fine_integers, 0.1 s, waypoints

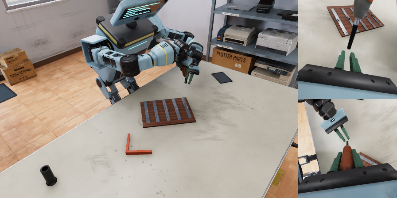R 489 89 194, -11 40 -91, 99 -3 -13, 31. L 468 168 59, 18 -74 -65, -97 -24 0, 16. Base. Camera 1162 -928 851, -57 58 -59, 74 67 -5
48914,8909,19385,-20030,-18835,-2815,3058,46794,16760,5947,19386,-15167,8932,1580,0,0,0

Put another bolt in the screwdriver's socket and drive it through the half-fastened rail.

48893,8444,19606,-20730,-18154,-2490,0,46818,17258,5836,19088,-16054,9078,1580,20,-2,1
